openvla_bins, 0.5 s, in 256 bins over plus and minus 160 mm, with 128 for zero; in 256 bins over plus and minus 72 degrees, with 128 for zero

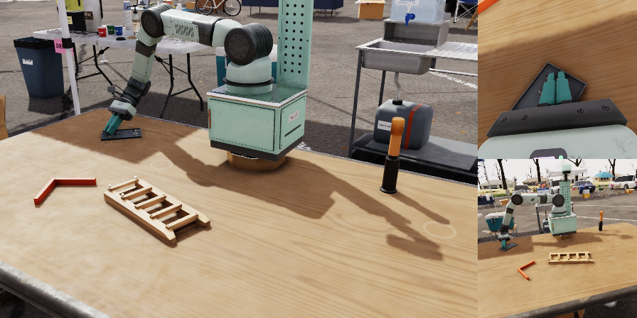R -496 -109 1731, -44 84 -32, -81 -23 54, 6. Camera 616, 0 -92 -40

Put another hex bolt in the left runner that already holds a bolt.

140 112 76 137 119 118 1
